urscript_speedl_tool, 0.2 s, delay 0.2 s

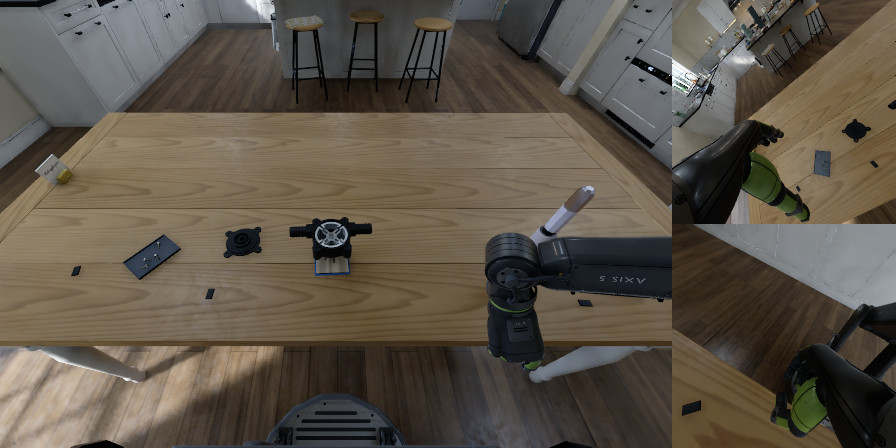R 333 535 171, 28 91 31, 12 28 -95, 10, tips 17 29 106, 18 65 108, 6 43 74, -10 40 66, -21 39 60. L -444 150 268, 0 100 0, 0 0 -100, 96, tips 15 12 123, 21 -106 124, 4 -106 125, -13 -107 122, -28 -104 102. Base. Head 0 50. Camera 595, 0 77 64, 100 0 0

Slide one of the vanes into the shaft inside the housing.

speedl(in_tool([0.056, -0.044, 0.002, -0.16, 0.12, 0.65]), a=5) # right
rq_move(227) # right
set_thumb([0.000, 0.000, 0.000]) # right
set_index([0.000, 0.000, 0.000]) # right
set_middle([0.000, 0.000, 0.000]) # right
set_ring([0.000, 0.000, 0.000]) # right
set_little([0.000, 0.000, 0.000]) # right
speedl(in_tool([0.000, 0.000, 0.000, 0.00, 0.00, 0.00]), a=5) # left
rq_move(0) # left
set_thumb([0.000, 0.000, 0.000]) # left
set_index([0.000, 0.000, 0.000]) # left
set_middle([0.000, 0.000, 0.000]) # left
set_ring([0.000, 0.000, 0.000]) # left
set_little([0.000, 0.000, 0.000]) # left
set_base([0.000, 0.000, 0.00])
set_head([0.00, 0.00])
